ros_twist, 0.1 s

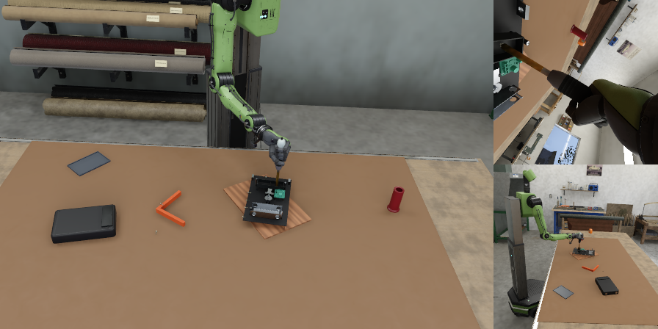R 634 -280 968, 77 -63 -10, 63 78 -2, 0, tips 35 63 103, 20 37 68, 6 37 67, -10 34 62. Base. Camera 1659 -1142 1953, -65 46 -60, 55 84 4

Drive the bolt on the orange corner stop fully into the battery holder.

twist: {linear: {x: 0.000, y: 0.000, z: 0.000}, angular: {x: 0.00, y: 0.00, z: 0.00}}
gripper: {position: 0.000}
thumb: {thumb_x: 0.000, thumb_y: 0.000, thumb_z: 0.000}
index: {index_x: 0.000, index_y: 0.000, index_z: 0.000}
middle: {middle_x: 0.000, middle_y: 0.000, middle_z: 0.000}
ring: {ring_x: 0.000, ring_y: 0.000, ring_z: 0.000}
cmd_vel: {linear: {x: 0.000, y: 0.000}, angular: {z: 0.00}}
